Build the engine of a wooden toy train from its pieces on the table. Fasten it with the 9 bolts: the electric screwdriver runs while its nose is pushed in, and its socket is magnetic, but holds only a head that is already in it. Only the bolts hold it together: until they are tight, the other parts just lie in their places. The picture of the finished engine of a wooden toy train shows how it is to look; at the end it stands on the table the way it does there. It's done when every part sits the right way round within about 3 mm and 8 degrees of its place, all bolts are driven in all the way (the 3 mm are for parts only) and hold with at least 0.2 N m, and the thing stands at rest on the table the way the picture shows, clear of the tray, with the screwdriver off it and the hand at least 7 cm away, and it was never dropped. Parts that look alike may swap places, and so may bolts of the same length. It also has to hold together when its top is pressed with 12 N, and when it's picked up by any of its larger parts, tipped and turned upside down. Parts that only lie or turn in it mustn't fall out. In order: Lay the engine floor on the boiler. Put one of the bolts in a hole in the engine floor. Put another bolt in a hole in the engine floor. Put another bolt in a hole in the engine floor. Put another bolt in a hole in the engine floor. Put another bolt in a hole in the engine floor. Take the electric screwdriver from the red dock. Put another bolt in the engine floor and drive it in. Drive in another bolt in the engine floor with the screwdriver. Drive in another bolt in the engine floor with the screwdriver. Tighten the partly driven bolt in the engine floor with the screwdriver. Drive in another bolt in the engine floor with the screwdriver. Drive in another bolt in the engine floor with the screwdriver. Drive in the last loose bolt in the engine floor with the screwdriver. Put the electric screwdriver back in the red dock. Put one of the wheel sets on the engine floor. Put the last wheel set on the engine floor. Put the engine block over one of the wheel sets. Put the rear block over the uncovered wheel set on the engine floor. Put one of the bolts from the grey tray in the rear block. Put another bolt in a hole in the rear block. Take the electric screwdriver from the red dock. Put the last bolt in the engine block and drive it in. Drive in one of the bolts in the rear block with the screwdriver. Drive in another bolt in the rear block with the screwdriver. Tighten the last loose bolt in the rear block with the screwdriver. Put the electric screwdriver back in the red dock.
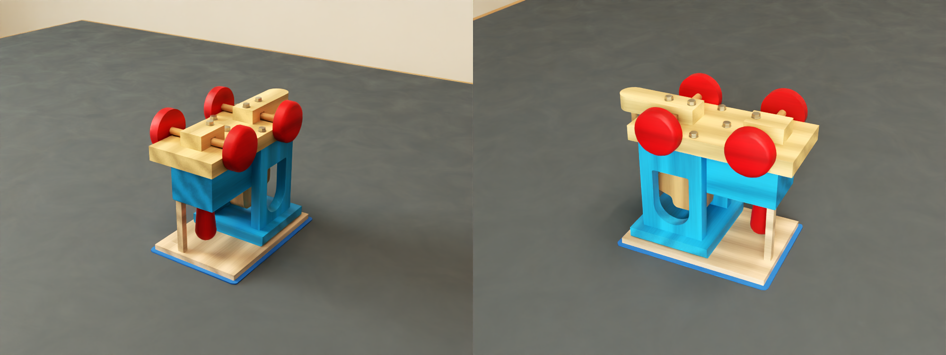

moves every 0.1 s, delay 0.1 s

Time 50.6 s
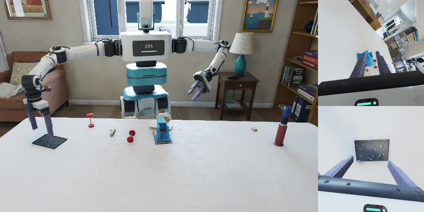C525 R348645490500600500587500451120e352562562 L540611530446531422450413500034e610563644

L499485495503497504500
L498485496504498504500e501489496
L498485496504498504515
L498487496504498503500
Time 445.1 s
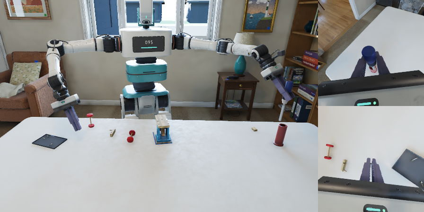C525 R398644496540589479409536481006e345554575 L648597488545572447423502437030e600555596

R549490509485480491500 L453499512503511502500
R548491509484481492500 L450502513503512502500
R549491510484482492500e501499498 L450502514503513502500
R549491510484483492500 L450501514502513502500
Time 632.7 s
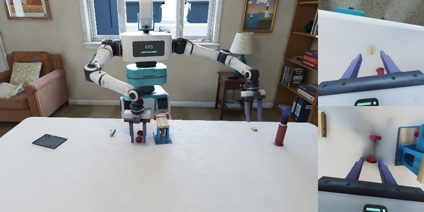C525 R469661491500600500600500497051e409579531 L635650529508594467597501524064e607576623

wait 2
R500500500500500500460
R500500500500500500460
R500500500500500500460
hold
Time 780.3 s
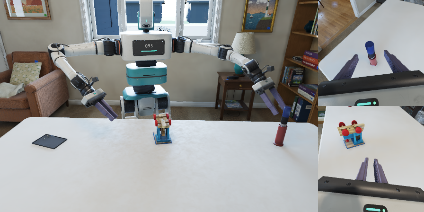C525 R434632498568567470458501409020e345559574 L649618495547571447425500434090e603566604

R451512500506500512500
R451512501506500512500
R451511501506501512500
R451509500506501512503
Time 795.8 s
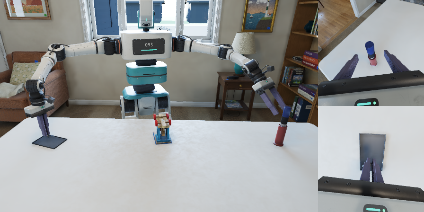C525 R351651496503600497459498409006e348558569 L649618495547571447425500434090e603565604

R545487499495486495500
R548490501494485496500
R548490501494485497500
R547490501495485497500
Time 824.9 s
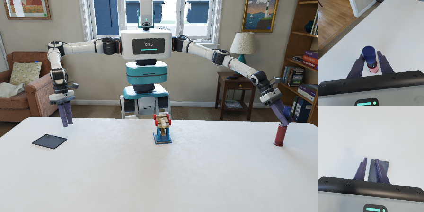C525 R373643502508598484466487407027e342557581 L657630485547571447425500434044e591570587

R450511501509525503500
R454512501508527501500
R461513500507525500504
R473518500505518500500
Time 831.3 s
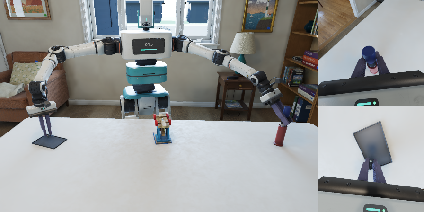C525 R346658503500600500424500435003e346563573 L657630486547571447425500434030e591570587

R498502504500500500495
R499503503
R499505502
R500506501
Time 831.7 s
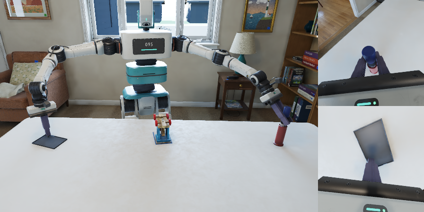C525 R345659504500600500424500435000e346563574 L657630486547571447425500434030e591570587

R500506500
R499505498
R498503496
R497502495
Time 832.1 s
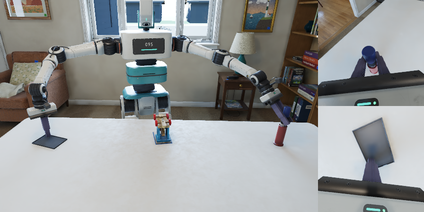C525 R345660504500600500424500435000e346563573 L657630486547571447425500434030e591570587

R497502494
R497498495
R499494496
R499491497
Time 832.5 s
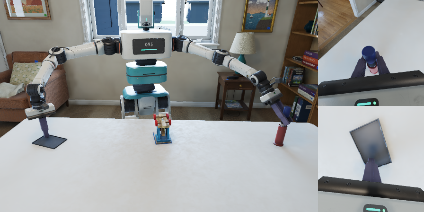C525 R344659502500600500424500435000e347564571 L657630486547571447425500434030e591570587

R500491499
R501494500
hold
hold
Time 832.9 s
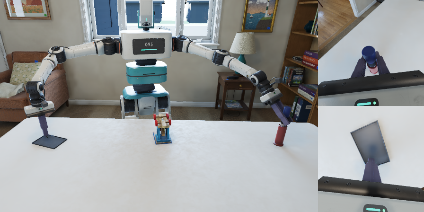C525 R344657502500600500424500435000e347563572 L657630486547571447425500434030e591570587

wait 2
R500500500
R499498500
R500494499500501500517
R501489499
R502485498500500500540
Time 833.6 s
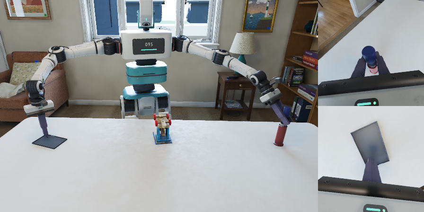C525 R344654501500600500423500436000e346562573 L657630486547571447425500434030e591570587

R505482495500500500540
R507482494500500500540
R508486495500500500540
R506491496501500500540
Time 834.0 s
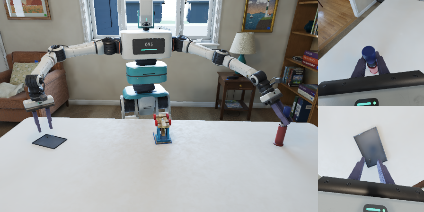C525 R347647499500600499423500436064e346561573 L657630486547571447425500434030e591570587

R503496498501500500540
R501499499500500500537
hold
hold
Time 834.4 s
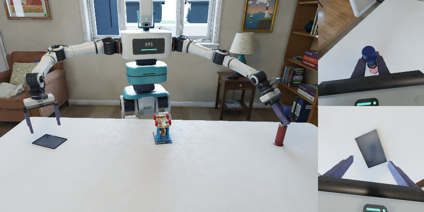C525 R348646499500600500423500436121e346561572 L657630486547571447425500434030e591570587

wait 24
R500500500500500500478
R499504500500499500500
R498509502500497500460
R498517504500495500460
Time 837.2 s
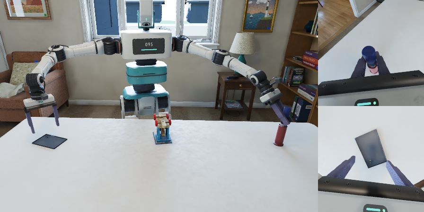C525 R347647499500600500425500434087e347562572 L657630486547571447425500434030e591570587

R496523505500494500460
R496523505500494500460
R496517504500496500500
R498509502500498500500
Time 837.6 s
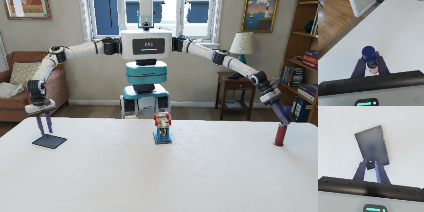C525 R346656501500600500430500428028e347563572 L657630486547571447425500434030e591570587

R499503501
hold
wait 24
R500501500500500500497
R500502500
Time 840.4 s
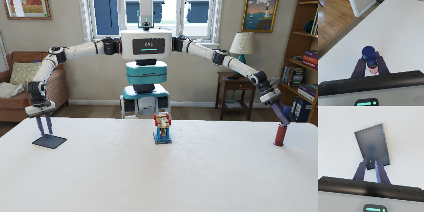C525 R346657501500600500431500428028e347564572 L657630486547571447425500434030e591570587

R500504500500499500489
R500505500
R500506500500499500496
R501507500
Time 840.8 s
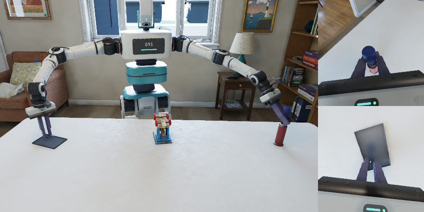C525 R346659501500600500431500427013e347564571 L657630486547571447425500434030e591570587

R501508501
R501507500
R500505499
R500504499
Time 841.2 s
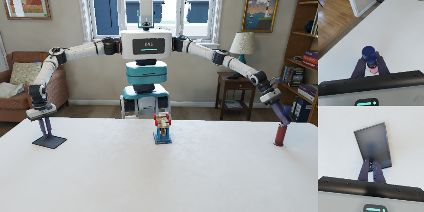C525 R346662502500600500432500427013e348565570 L657630486547571447425500434030e591570587

hold
hold
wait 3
R499501500500499500487
hold
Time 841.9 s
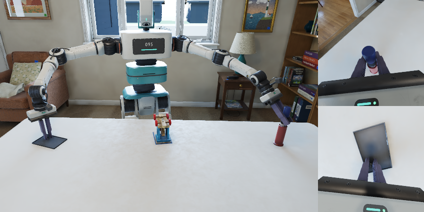C525 R346662501500600500432500427013e348565570 L657630486547571447425500434030e591570587

R500501500500500500500
hold
hold
hold
hold
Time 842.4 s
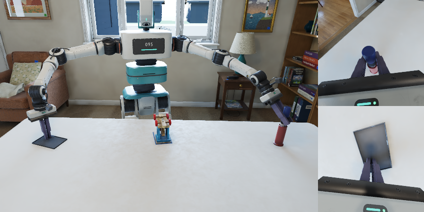C525 R346662501500600500432500427006e348565570 L657630486547571447425500434030e591570587

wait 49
R500498501 L499498500
R500494501 L500494500
R501485500 L500485499
R504478499499500498500 L501475499
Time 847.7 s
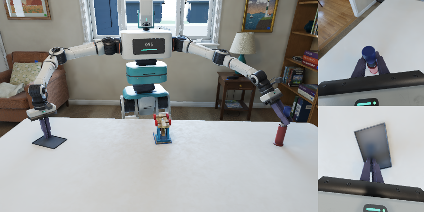C525 R346659502500600500432500427006e347564572 L657627485547571447425500434030e592569588

R514474496498499496500 L501467500
R527474494497499493500 L500461500
R538478491495498490500 L500457500
R545483488494498488500 L500456500
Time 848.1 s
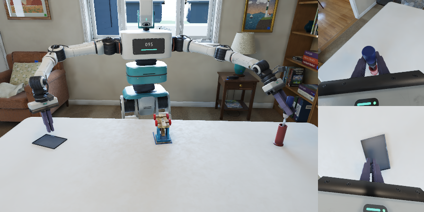C525 R357648499510599495434502425006e345561575 L657611485547571447425500434030e595562589

R548486487493498487500 L494460502501501500500
R549487487493497486500 L487467504501503500500
R549486488493497487500 L475477507501506501500
R549485488492498487500 L463487510502509501500
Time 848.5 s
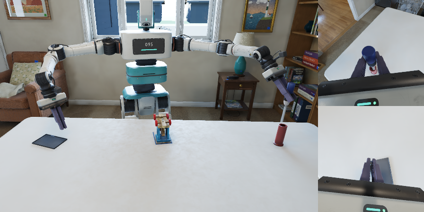C525 R379642494529595486438507422006e345561575 L651597487544572446422500437030e599556595

R549485487492498487500 L455495513503511501500
R548484486492498487500 L452499514503512502500
R549484487492497487500 L450501514503512502500
R549484489492497487500 L448501513503512502500
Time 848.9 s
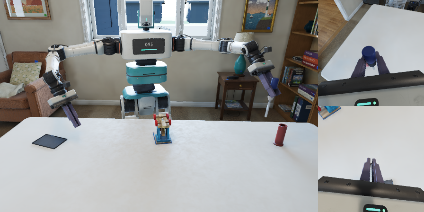C525 R400635488547585476442509419006e346562574 L630596492534574442413502451030e605556606

R548485493492498487500 L448500513502512502500
R547486498492498488500 L449500513502512502500
R548488506492498488500 L449500513502512501500
R548489512492499488500 L449500513502512501500
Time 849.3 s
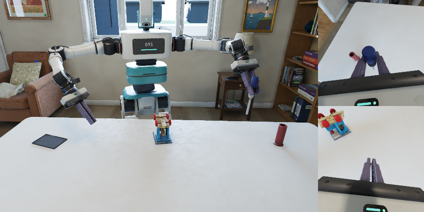C525 R422629487562572469446510416006e346563573 L608596498522576439405501467030e607556612

R547490516492499488500e498497504 L448500513501513501500
R547491518492498488500 L449500513501513502500
R547491517491498488500 L450500513501512502500
R547492516492498488500 L451500514500512501500
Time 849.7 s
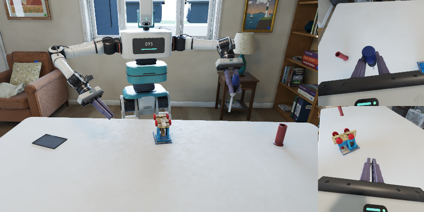C525 R442625495574555462450508414006e346563574 L586595504509577437401500485030e608556615

R547490515492499488500 L451500514500513501500
R547489516492499488500 L451501515500512501500
R546489516491499488500 L451500515499512501500
R546489516491499489500 L451499514499512501500
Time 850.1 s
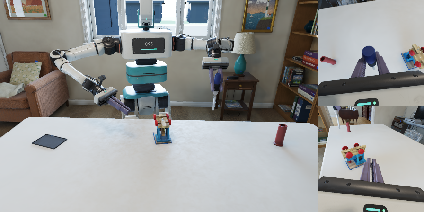C525 R463620502583535458453506412006e349571571 L565596510497577436400499504030e608556615

R546490517492499489500 L451498514499512501500
R543492516493499489500 L451498515499512501500
R533498512494500492500 L451498515498513501500e497498491
R523504508495500495500 L451499516498512501500
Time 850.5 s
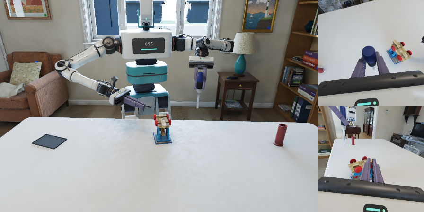C525 R481617508588518455454503411006e355586569 L543595516485575436402499522030e607556612

R512507505498500497500 L450499515498512501500
R504508502 L450498515498512501500
R500506500 L452497514497512501500
L456497512497510501500
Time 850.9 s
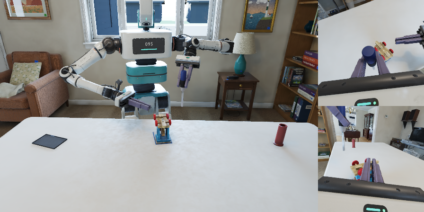C525 R484620509588515455454503411006e358594572 L521595523472572437408499539030e604557604

L466498509498508501500
L477499507499506500500
L489499504499503500500
hold
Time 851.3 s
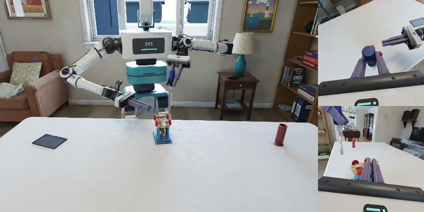C525 R484620509588515455454503411006e358594572 L510594526467571438412500547030e601558598

hold
hold
L500500500
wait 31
R504500501
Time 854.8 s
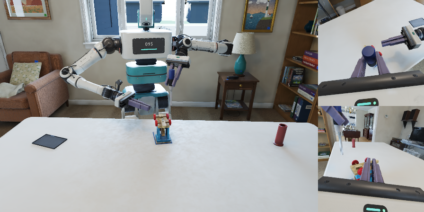C525 R484620509588515455454503411006e358594572 L510594526467571438412500547030e601558598

R509502502499499500500
R515503504
R520504505498500501500
R522504505
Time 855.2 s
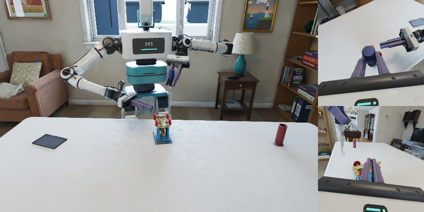C525 R490621511588514455455501411006e362593566 L510594526467571438412500547030e601558598

R522505505499500501500
R521505505499499501500
R519506505498499501500
R513506503499500501500
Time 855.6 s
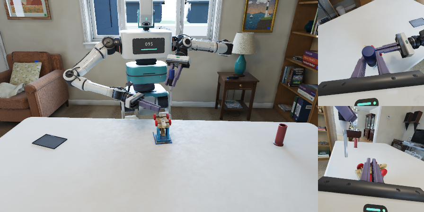C525 R498623513588514456455499411006e367595561 L510594526467571438412500547030e601558598

R506506502
R501505500
R500504500
R500503500
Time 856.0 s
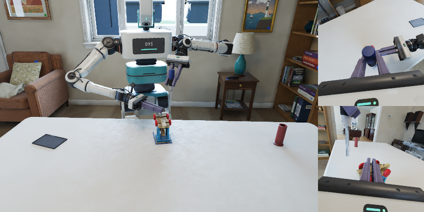C525 R501626513588515455455498411006e370597559 L510594526467571438412500547030e601558598

hold
R500501500
R500502500
R500502500
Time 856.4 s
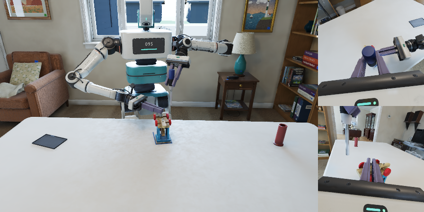C525 R501627513588515455455498411006e371598560 L510594526467571438412500547030e601558598

R500502501
R500502501
R500503500
hold
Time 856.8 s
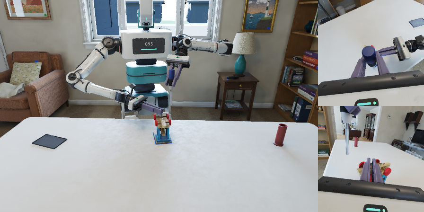C525 R501627513588514455455498411006e371598561 L510594526467571438412500547030e601558598

hold
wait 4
R500501500
R500499500
R499499500
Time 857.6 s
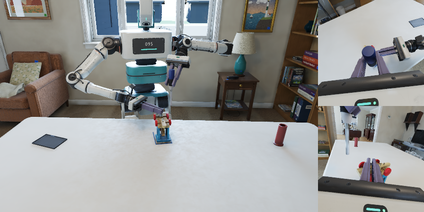C525 R501627513588514455455498411006e371598560 L510594526467571438412500547030e601558598

hold
R499500500
R499502500
R500503500
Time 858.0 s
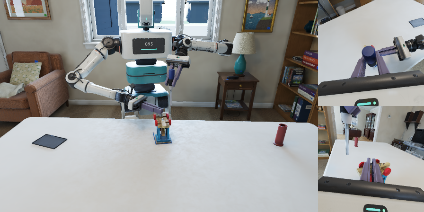C525 R501627513588515455455498411006e370598560 L510594526467571438412500547030e601558598

R500502500
hold
hold
hold
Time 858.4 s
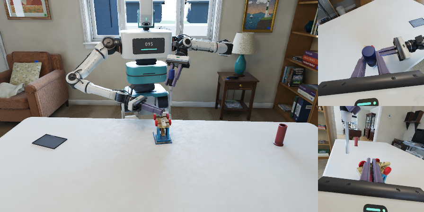C525 R501628513588515455455498411006e371599561 L510594526467571438412500547030e601558598

hold
R500500500500500500507
R500502500
R500503500500500500514
R500502500500500500506
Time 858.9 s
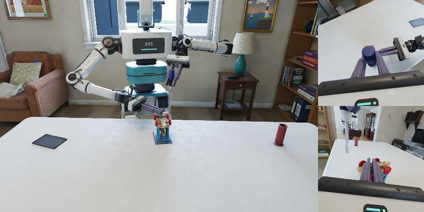C525 R500629513588515455455498411021e371599561 L510594526467571438412500547030e601558598

R500500500500500500497
hold
hold
hold
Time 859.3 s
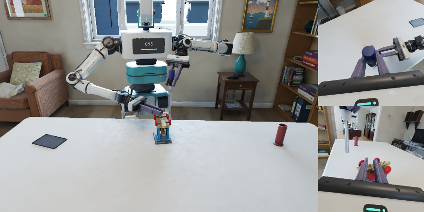C525 R501629513588515455455498411018e371599561 L510594526467571438412500547030e601558598

R500500500500500500497
hold
hold
hold
hold
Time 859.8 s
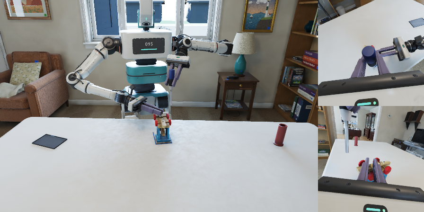C525 R500629513588515455455498411015e371599561 L510594526467571438412500547030e601558598

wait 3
R500500501499500500503
hold
R500500500500500500500
R500500500500500500497
R500500500
